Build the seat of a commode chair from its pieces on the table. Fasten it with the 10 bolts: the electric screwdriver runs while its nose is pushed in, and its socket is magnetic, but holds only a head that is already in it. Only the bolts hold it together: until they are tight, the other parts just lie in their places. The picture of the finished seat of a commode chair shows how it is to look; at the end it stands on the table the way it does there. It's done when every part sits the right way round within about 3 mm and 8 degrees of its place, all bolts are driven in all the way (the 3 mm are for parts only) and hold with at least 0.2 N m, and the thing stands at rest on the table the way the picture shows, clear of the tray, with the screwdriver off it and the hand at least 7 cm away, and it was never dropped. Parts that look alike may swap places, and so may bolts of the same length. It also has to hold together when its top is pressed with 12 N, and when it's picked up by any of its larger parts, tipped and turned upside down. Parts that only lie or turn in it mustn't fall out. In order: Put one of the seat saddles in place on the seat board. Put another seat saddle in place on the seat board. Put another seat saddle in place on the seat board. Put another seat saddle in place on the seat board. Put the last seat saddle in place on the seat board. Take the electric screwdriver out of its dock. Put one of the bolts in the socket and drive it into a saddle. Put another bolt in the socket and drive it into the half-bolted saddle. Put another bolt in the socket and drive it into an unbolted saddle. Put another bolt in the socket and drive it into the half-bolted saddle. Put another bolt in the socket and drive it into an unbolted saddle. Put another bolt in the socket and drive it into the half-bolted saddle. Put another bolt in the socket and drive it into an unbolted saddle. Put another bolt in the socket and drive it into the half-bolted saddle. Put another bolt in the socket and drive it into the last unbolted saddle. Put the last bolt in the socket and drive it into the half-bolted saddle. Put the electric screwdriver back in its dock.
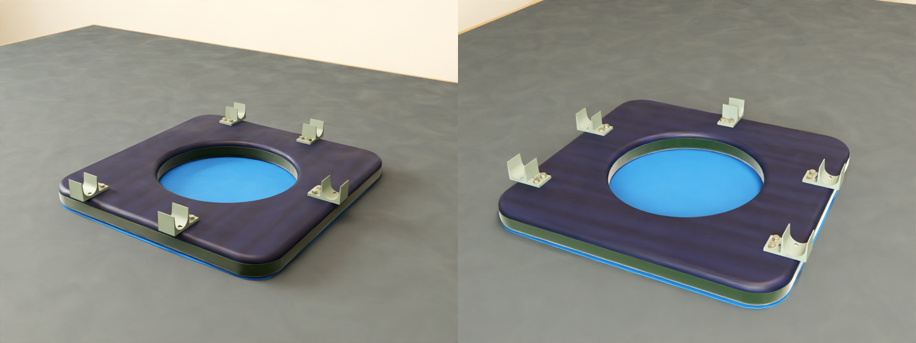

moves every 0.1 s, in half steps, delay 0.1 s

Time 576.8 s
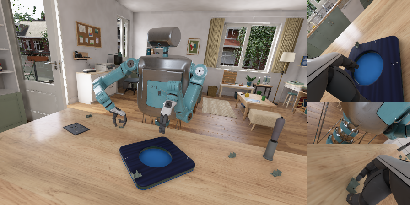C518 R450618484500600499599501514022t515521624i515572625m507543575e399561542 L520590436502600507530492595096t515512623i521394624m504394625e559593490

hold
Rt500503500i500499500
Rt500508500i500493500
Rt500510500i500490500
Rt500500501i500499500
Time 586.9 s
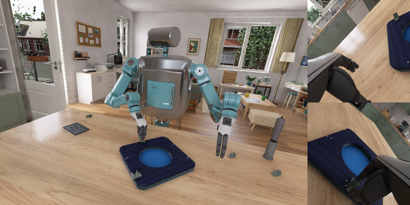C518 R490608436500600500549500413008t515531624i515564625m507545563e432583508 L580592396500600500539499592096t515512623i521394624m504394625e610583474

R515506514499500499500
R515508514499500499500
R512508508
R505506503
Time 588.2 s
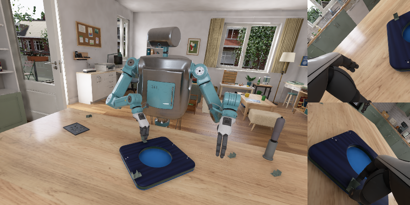C518 R493610438501600499549499413008t515531624i515564625m507545563e433584510 L580592396500600500539499592096t515512623i521394624m504394625e610583474

hold
R500500503
R499500501
R497502497
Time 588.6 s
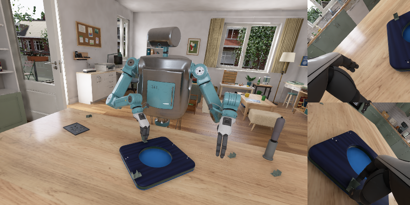C518 R493611438501600499549499413008t515531624i515564625m507545563e433584511 L580592396500600500539500592096t515512623i521394624m504394625e610583474

hold
hold
R501500501
hold
hold
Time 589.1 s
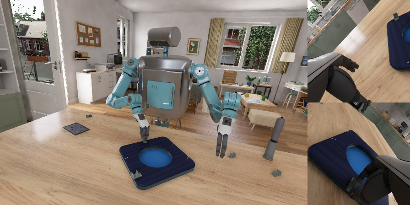C518 R493611438501600499549499413008t515531624i515564625m507545563e434584511 L580592396500600500539499592096t515512623i521394624m504394625e610583474

hold
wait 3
Re515510508
hold
hold
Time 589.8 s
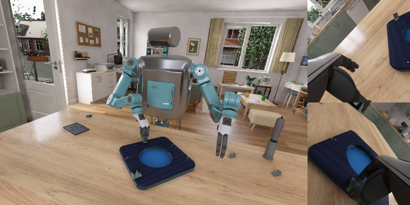C518 R493611438501600499549499413008t515531624i515564625m507545563e435586512 L580592396500600500539500592096t515512623i521394624m504394625e610583474

hold
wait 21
R500500497
hold
R499500499
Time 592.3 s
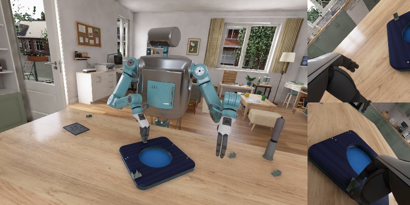C518 R493611438501600499549499413008t515531624i515564625m507545563e436586511 L580592396500600500539499592096t515512623i521394624m504394625e610583474

R499502501
R501502501
hold
R501502499
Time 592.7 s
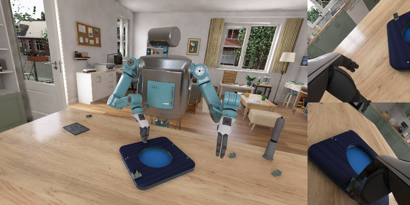C518 R493611438501600499549499413008t515531624i515564625m507545563e436586511 L580592396500600500539500592096t515512623i521394624m504394625e610583474

R500502497
hold
R500500500
hold
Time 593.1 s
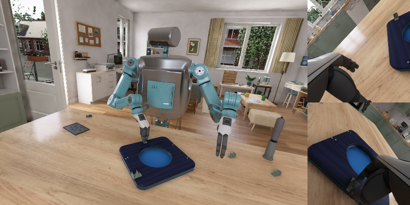C518 R493611437501600499549499413008t515531624i515564625m507545563e436586511 L580592396500600500539500592096t515512623i521394624m504394625e610583474

hold
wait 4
Re507504505
hold
hold
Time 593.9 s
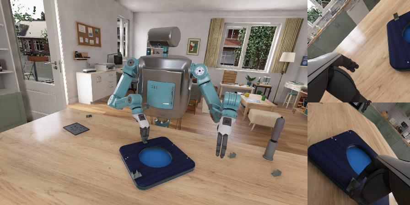C518 R493611438501600499549499413008t515531624i515564625m507545563e437586512 L580592396500600500539500592096t515512623i521394624m504394625e610583474

hold
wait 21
R500502500
hold
hold
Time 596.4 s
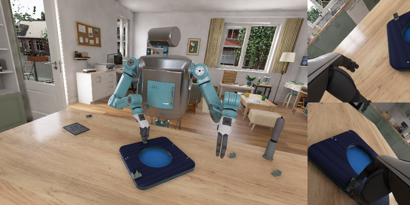C518 R493611437501600499549499413008t515531624i515564625m507545563e437586512 L580592396500600500539499592096t515512623i521394624m504394625e610583474

Rt502506499
R499502499
hold
R500500497t501507498
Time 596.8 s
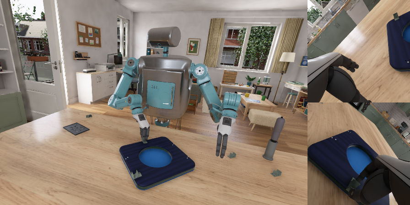C518 R493612437501600499549499413009t516530624i515563625m507545563e437586512 L580592396500600500539500592096t515512623i521394624m504394625e610583474

hold
R500502500
hold
hold
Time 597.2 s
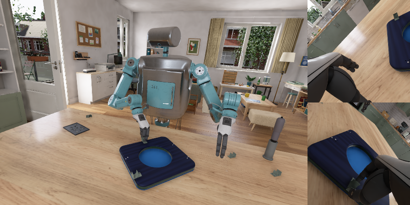C518 R493612437501600499549499413008t516531624i515563625m507545563e437586512 L580592396500600500539500592096t515512623i521394624m504394625e610583474

hold
hold
Rt500507499
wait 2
Rt500507498
hold
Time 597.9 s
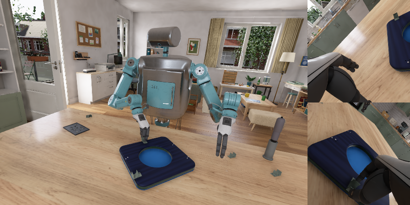C518 R493612437501600499549499413008t516531625i515563625m507545563e437586512 L580592396500600500539500592096t515512623i521394624m504394625e610583474

hold
hold
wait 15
Rt499507498
hold
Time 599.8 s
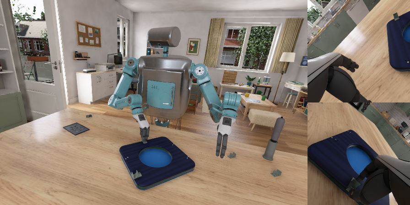C518 R493612437501600499549499413008t515531624i515563625m507545563e437586512 L580592396500600500539500592096t515512623i521394624m504394625e610583474

hold
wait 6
R500502500
R501502499
hold
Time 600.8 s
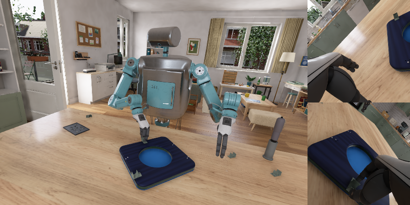C518 R493612437501600499549499413008t515530624i515563625m507545563e437586512 L580592396500600500539500592096t515512623i521394624m504394625e610583474

Rt501507499
hold
Rt501507498
R500502500
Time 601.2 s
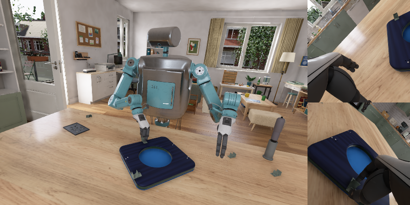C518 R493612437501600500549499413009t515530624i515563625m507545563e437586512 L580592396500600500539500592096t515512623i521394624m504394625e610583474

hold
hold
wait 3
Re510508505
hold
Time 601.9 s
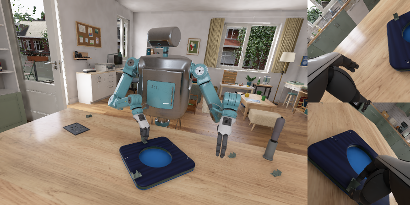C518 R493612437501600499549499413008t515530624i515563625m507545563e437587512 L580592396500600500539499592096t515512623i521394624m504394625e610583474

hold
hold
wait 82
E509501
E530505
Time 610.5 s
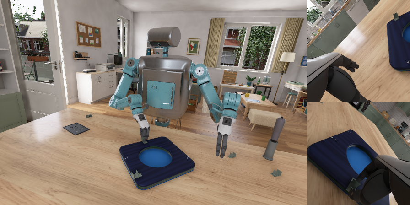C518 R493612437501600499549499413008t515530624i515563625m507545563e438587512 L580592396500600500539500592096t515512623i521394624m504394625e610583474

E556509
E569512
E561510
hold
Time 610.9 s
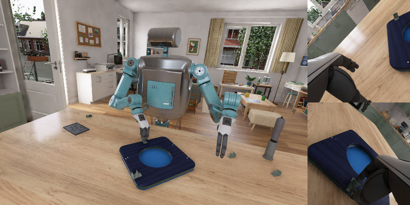C518 R493612437501600499549499413008t515530624i515563625m507545563e438587512 L580592396500600500539500592096t515512623i521394624m504394625e610583474

hold
hold
hold
hold
hold
